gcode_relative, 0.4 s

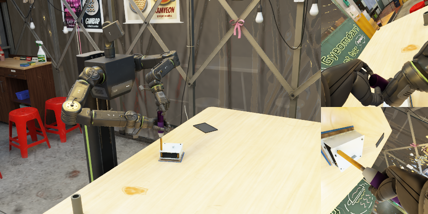R 553 -169 175, 96 7 -26, -10 99 -11, 0, tips 11 40 100, 17 39 104, 3 37 102, -10 38 102, -23 38 91. L 517 -171 256, 1 0 -100, -86 51 -1, 16, tips 14 -19 91, 14 -57 92, 5 -38 53, -8 -36 47, -18 -35 42. Base. Camera 1445 -1531 837, -54 78 -31, 83 55 -5

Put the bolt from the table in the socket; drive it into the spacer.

T1 G91 G1 X0.8 Y-0.1 Z-0.8 A0.0 B0.0 C0.0 S0.5
T2 G91 G1 X0.8 Y-1.0 Z-0.9 A0.0 B0.0 C0.0 S1.0
